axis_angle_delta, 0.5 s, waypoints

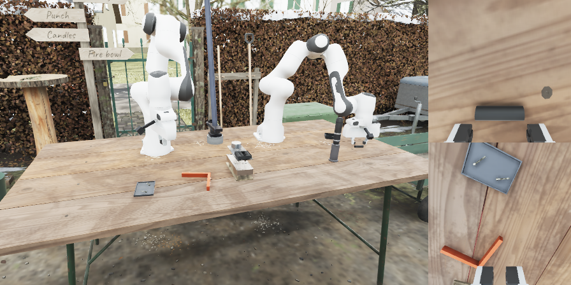R 429 -361 188, 0 0 -100, -97 -26 0, 12. L 331 784 32, 0 0 -100, -27 -96 0, 52. Camera 1521 -467 575, -90 27 -34, 29 96 0

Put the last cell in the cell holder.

right position: 0.0 0.0 0.0
left position: -1.1 0.4 0.2; rotation: 0.03 0.02 -1.00 0.5; gripper: 6.2
